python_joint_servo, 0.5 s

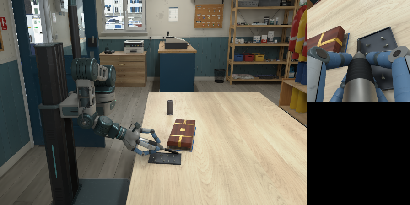R joints 54 42 65 120 -61 10 65, 424 -373 808, 88 13 -46, -41 -29 -86, 25, tips 0 -27 156, 30 0 157, 0 17 157, -16 0 157. Torso joints 588. Base. Camera 430 -1495 1374, -1 95 -30, 100 1 -1
arm.servo_j([0.948, 0.725, 1.135, 2.097, -1.061, 0.176, 1.139])
arm.gripper.move(0.025)
arm.move_thumb(0.000, -0.027, 0.156)
arm.move_index(0.030, 0.000, 0.157)
arm.move_middle(0.000, 0.017, 0.157)
arm.move_ring(-0.016, 0.000, 0.157)
torso.move(0.588)
base.move(0.000, 0.000, 0.000)

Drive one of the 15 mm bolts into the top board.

arm.servo_j([0.933, 0.739, 1.120, 2.112, -1.049, 0.155, 0.816])
arm.gripper.move(0.010)
arm.move_thumb(0.000, 0.000, 0.141)
arm.move_index(-0.018, -0.003, 0.121)
arm.move_middle(0.002, -0.017, 0.133)
arm.move_ring(0.017, -0.004, 0.134)
